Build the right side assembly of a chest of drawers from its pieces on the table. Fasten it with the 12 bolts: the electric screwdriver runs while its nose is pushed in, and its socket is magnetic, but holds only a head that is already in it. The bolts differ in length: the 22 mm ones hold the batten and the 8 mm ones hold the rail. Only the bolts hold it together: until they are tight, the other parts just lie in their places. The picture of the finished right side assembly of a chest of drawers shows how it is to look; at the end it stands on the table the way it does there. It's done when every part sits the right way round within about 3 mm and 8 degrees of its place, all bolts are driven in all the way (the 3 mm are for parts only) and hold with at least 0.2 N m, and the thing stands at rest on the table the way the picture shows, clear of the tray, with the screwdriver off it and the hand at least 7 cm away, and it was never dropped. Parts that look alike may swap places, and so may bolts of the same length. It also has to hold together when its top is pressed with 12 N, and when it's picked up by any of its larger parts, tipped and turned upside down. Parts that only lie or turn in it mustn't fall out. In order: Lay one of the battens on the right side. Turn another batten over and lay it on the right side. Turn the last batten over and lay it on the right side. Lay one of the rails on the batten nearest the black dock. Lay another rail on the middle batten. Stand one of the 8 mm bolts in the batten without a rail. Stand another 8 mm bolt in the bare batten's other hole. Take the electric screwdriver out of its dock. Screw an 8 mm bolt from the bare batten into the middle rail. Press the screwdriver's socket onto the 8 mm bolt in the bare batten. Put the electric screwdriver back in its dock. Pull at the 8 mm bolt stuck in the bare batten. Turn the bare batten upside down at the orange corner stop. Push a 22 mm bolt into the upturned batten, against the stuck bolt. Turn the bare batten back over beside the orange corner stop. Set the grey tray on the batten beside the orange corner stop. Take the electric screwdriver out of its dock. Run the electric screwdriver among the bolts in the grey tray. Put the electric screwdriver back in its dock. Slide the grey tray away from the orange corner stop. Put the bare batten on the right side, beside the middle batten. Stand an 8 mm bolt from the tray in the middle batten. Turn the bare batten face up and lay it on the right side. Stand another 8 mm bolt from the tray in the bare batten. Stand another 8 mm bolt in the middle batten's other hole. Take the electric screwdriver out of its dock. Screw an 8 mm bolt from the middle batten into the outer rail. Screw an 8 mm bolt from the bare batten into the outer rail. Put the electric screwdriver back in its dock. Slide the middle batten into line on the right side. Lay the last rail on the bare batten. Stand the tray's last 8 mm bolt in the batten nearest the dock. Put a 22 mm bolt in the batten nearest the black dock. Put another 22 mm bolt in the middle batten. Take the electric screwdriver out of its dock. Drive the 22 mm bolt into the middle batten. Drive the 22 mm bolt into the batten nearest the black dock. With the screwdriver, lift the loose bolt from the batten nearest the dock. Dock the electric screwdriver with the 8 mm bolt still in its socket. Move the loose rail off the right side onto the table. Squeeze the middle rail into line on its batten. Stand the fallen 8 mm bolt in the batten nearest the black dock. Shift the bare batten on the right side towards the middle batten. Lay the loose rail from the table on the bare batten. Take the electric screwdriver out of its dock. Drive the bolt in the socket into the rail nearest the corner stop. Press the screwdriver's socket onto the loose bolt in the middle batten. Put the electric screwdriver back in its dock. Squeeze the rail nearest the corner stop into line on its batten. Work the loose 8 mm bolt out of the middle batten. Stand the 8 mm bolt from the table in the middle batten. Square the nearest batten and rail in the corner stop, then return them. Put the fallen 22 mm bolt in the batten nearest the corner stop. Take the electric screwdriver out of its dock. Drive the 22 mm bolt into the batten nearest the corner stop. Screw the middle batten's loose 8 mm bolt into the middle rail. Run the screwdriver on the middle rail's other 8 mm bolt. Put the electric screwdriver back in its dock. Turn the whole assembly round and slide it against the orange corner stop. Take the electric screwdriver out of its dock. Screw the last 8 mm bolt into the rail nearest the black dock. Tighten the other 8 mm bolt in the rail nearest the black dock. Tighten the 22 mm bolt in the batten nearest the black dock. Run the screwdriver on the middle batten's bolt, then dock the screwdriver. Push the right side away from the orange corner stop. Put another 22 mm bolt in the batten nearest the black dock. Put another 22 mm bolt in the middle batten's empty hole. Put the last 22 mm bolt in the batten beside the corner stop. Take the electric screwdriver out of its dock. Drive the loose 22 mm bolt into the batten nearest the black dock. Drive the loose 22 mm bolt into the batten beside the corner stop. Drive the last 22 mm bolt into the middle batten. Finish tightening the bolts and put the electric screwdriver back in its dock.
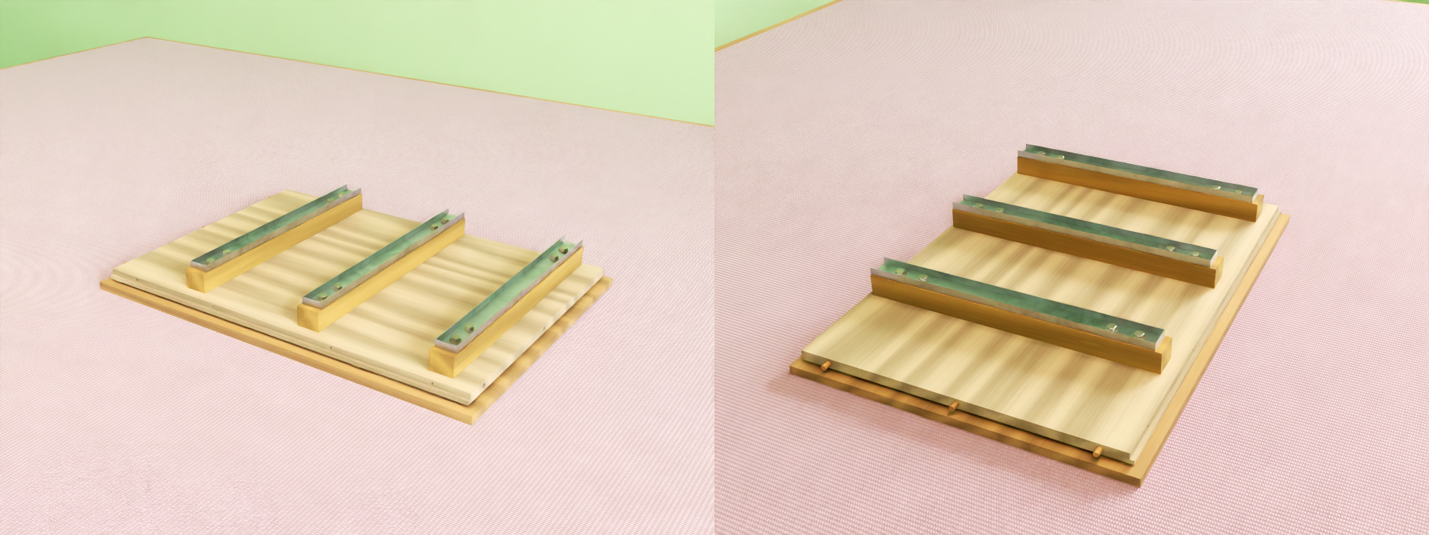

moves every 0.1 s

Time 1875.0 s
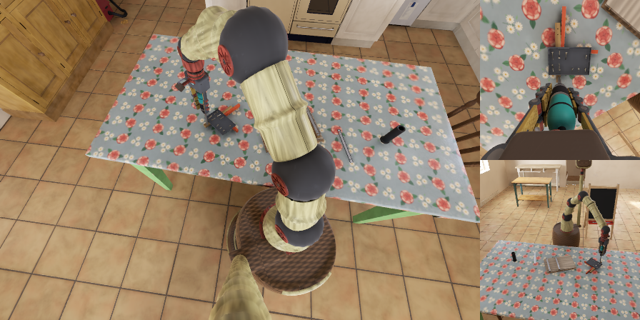C566 R458674393498600496573499431034e507550319

R501493500
R503495501
R504498502
R505498503
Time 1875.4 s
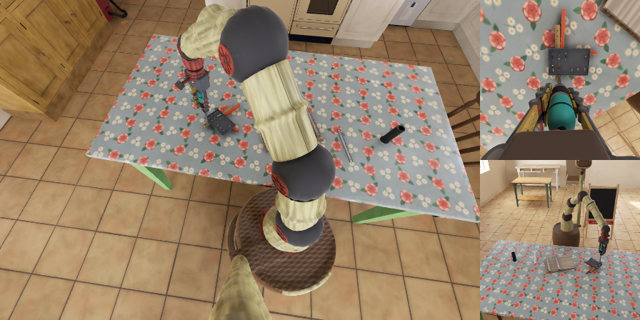C566 R458673394498600496573498431034e507550320

R504498503
hold
hold
hold
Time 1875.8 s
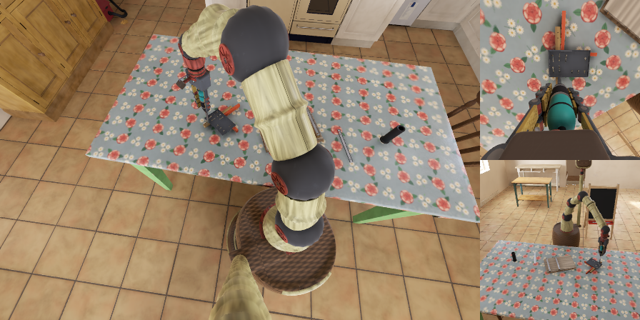C566 R459673395498600496573498431034e507551320

hold
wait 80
R501498498
R500498497
R498499497
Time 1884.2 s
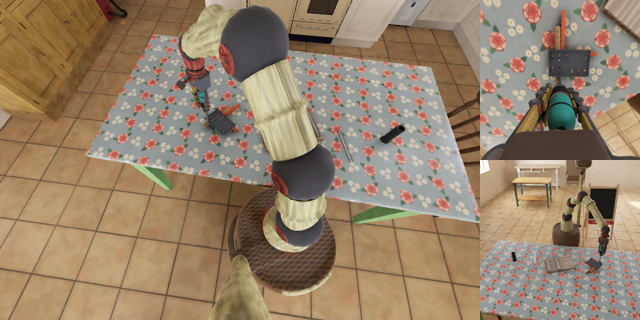C566 R459673395498600496573498431034e507551320

R497499497
R498500497
R499500497
R500500498
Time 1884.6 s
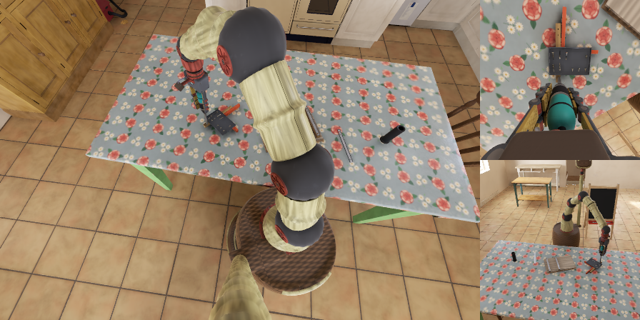C566 R457674394498600496573498431034e506551320

R501497499
hold
hold
hold
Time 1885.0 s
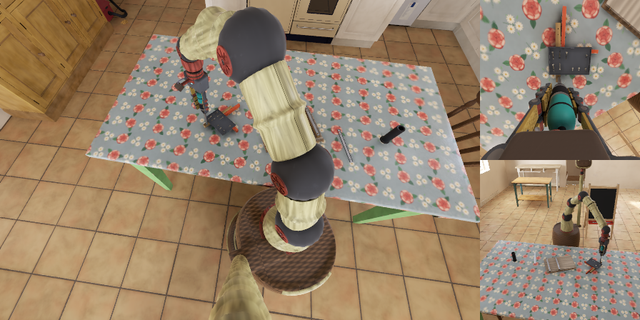C566 R457674394498600496573498431034e506551320

hold
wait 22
R501496499
R501495499
hold
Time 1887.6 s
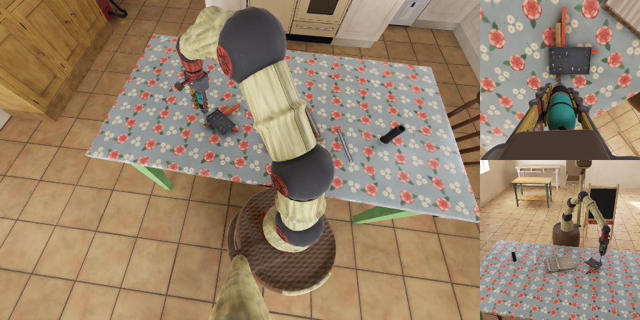C566 R457674394498600496573498431034e506551320

hold
R501499500
hold
R501499499
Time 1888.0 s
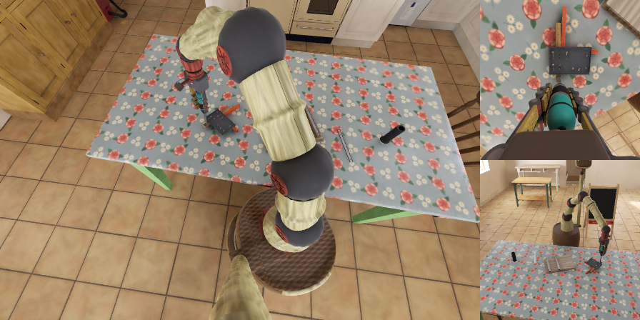C566 R457674394498600496573498431034e506551320

R502499499
R502499498
R501499499
R501499499
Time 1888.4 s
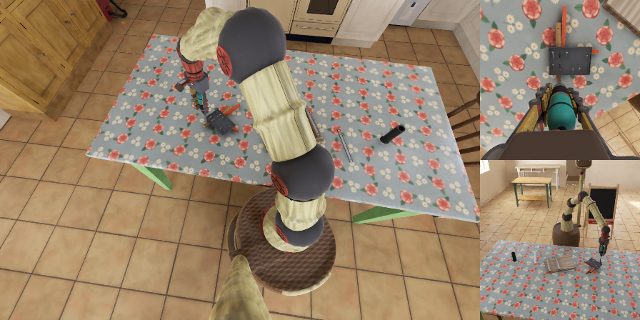C566 R457675394498600496573499431034e506551320

hold
R501497499
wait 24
R502500498
R503502497
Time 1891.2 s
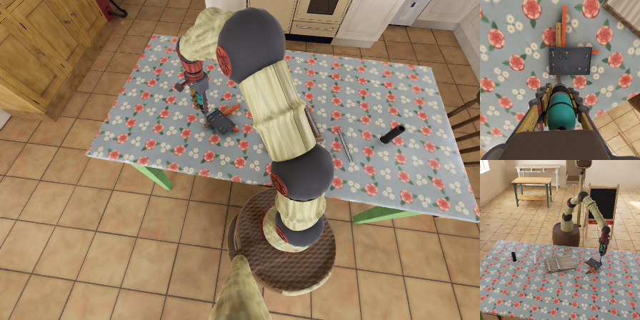C566 R457675394498600496573499431034e506551320

R503505497
R502507497
R501507498
R501507498
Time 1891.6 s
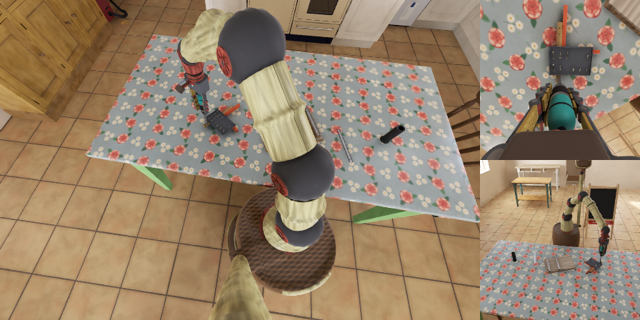C566 R457676394497600497573500432034e506551321

R502508497
R502509497499501500500
R502510497
hold
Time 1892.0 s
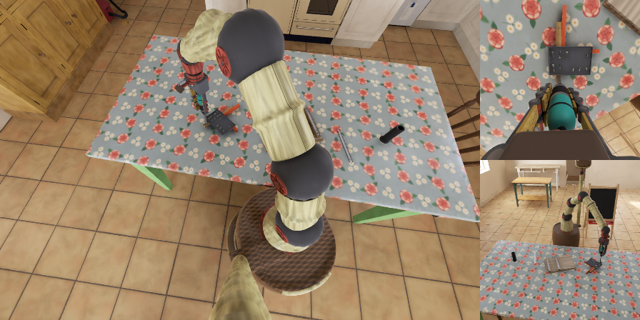C566 R456676394498600497572500431034e505552322

hold
hold
hold
hold
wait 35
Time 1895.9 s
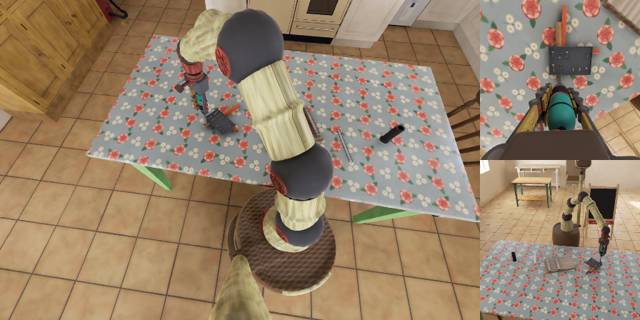C566 R456676395498600497572499431034e505552322

hold
R503509497
R503506497
R503503497
R502502497
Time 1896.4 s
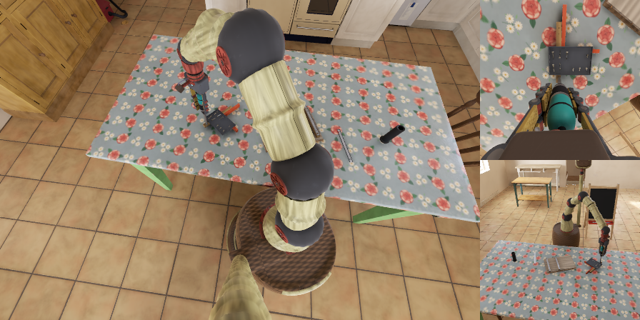C566 R457676394498600496572499431034e506552321

hold
hold
hold
R502502498
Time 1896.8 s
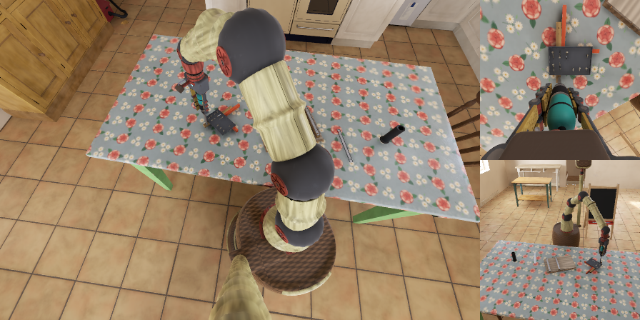C566 R457676394498600497572499431034e506551321

hold
hold
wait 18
R502502497
R502501497
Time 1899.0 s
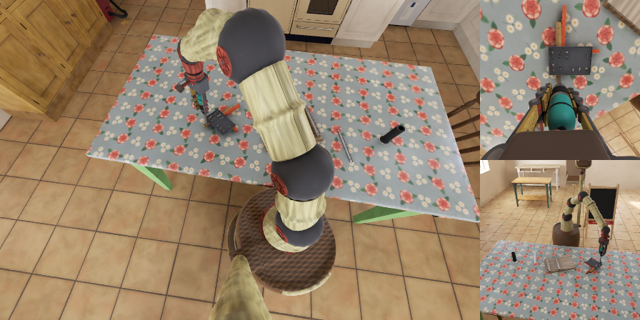C566 R457676394498600497572499431034e506551321

R502500497
R502499498
R503498498
R503497498
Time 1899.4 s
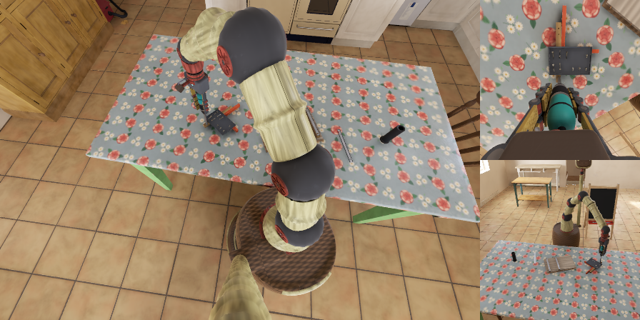C566 R457675394497600497572500431034e506551320

R502497498
R502495498
R501494499
R501493499
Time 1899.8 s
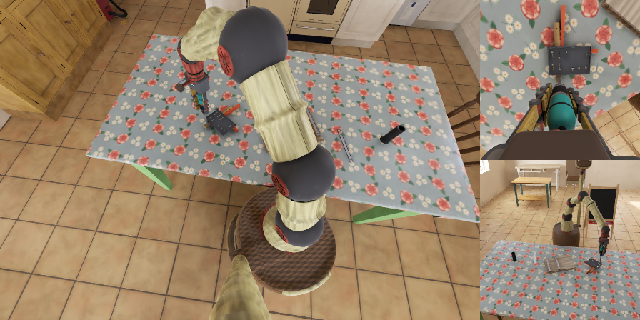C566 R458675393498600496572499431034e507551319

R501492499
R502492500
R503494501
R503495503
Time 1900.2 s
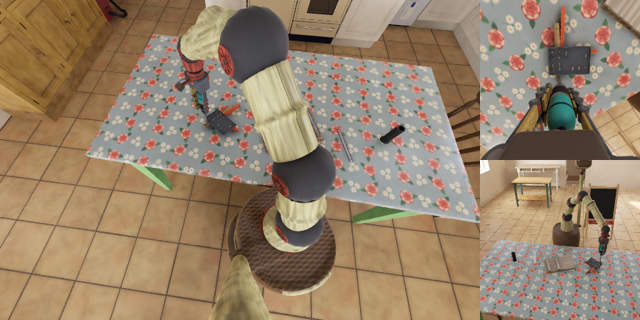C566 R458674393497600496572499431034e507550319

R504496503
R505496503
hold
hold
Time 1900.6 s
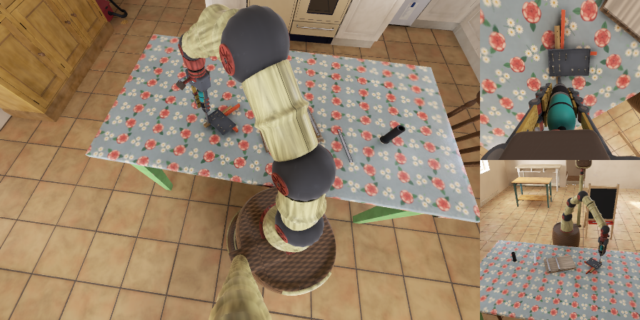C566 R459673395498600496572499431034e507550320

hold
hold
hold
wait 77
R502493499
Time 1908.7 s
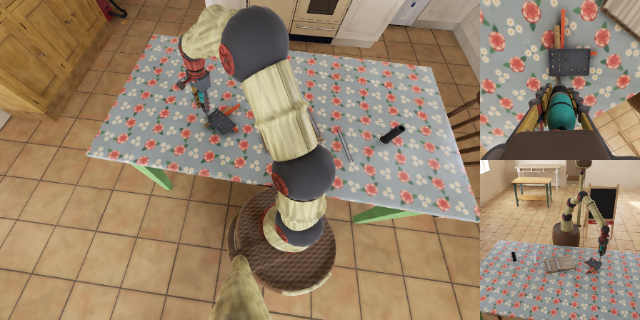C566 R459674395498600496572499431034e507551320

R505488499
R513483498500501500500
R523483497
R533484497501502500500
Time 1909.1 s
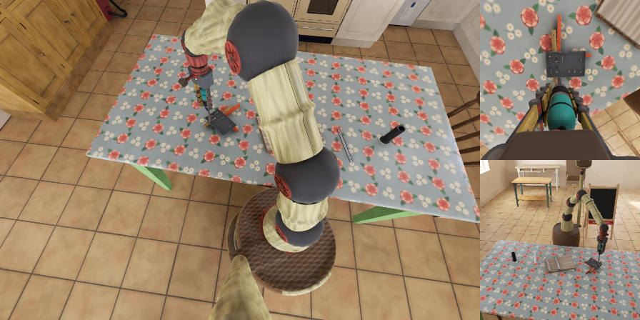C566 R464669394498600496572499430034e511547317

R541487496500503500500
R547489495500504500500
R551491496500504499500
R552492496500504499500
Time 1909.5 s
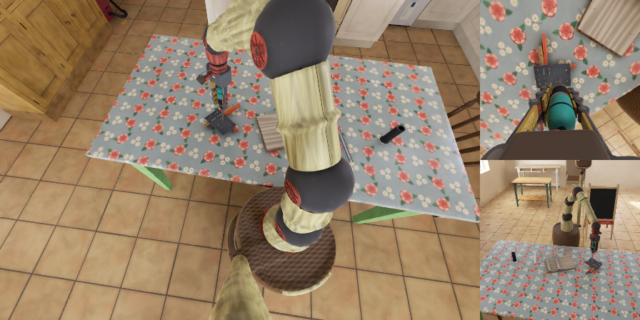C566 R482665393497600497568500427034e520542312

R552492495500504499500
R552493494500504499500
R552493494500504499500
R553493495500504499500
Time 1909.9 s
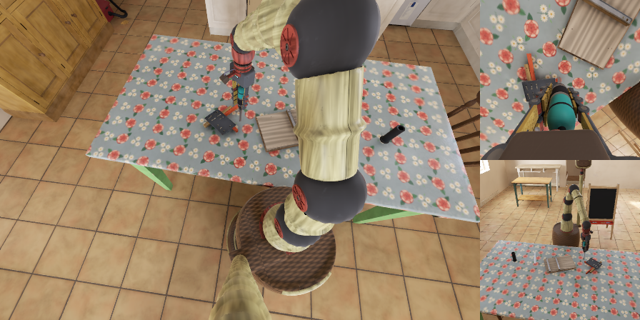C566 R504663391497600497563500423034e530538307

R553492496500504498500
R552493495500504498500
R551494495500504499500
R552494495500504499500
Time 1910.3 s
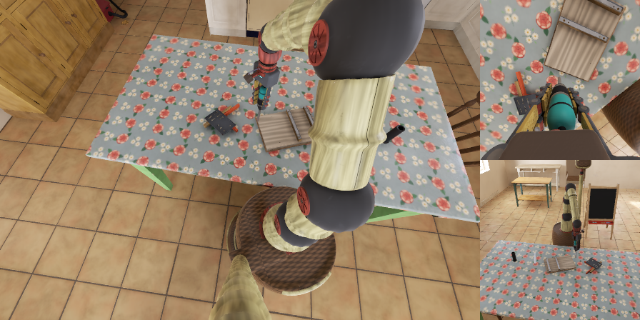C566 R526661389498600497559499419034e537536303

R553494496500504499500
R553493495500504499500
R552493494500504499500
R552492493500504498500
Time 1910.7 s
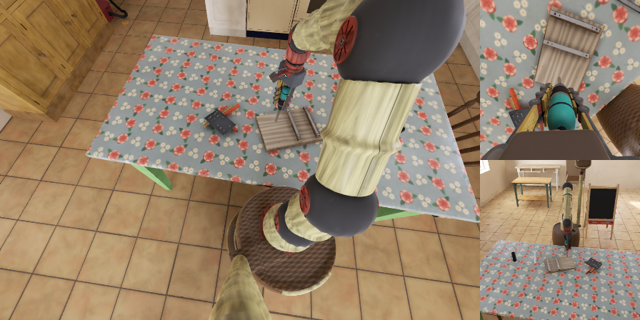C566 R548659387497600498553499416034e544534300

R551491493500504498500
R552491495500504499500
R552491496500504499500
R552492496500504498500
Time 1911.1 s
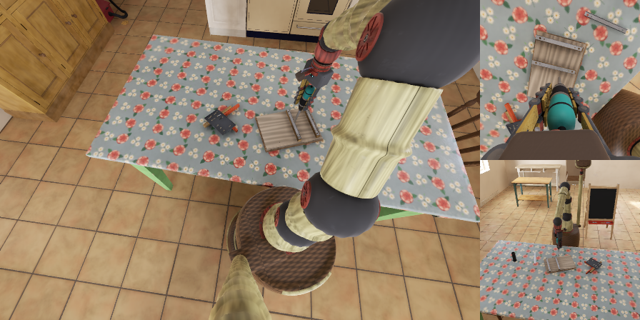C566 R570657385498600498548499412034e550534299

R551492496500504498500
R550492496500504499500
R550493496500504499500
R550494495500504498500
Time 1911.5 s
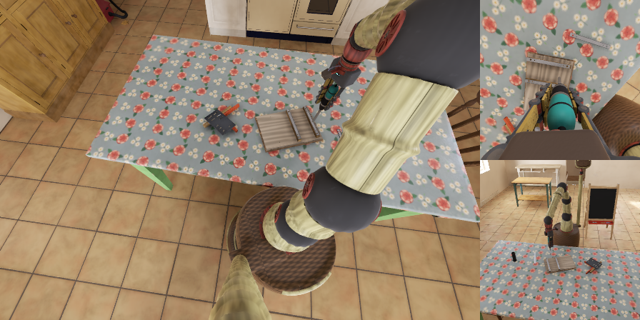C566 R589655384498600498544499410034e557535301

R550494494500503498500
R550493494500503499500
R550493493500504499500
R550493493500504498500
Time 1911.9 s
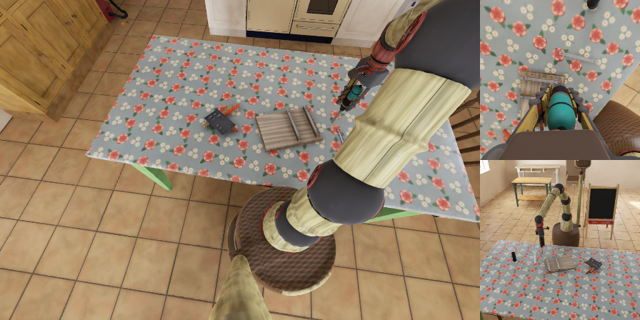C566 R613653382499600498538498408034e565538303

R551493493500504498500
R551491494500504499500
R552490495501504499500
R551491494501504499500
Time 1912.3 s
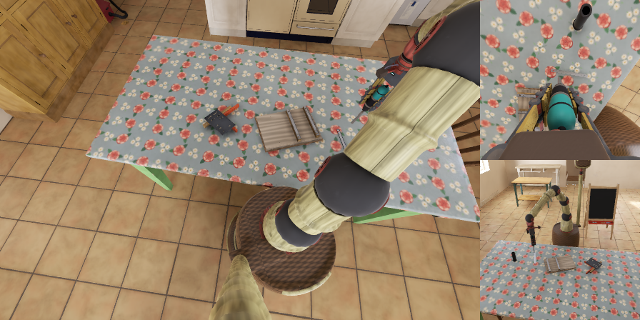C566 R635650379499600498533498405034e575541305

R549493493500504498500
R548493493500504498500
R549492494500504499500
R549493495500504499500
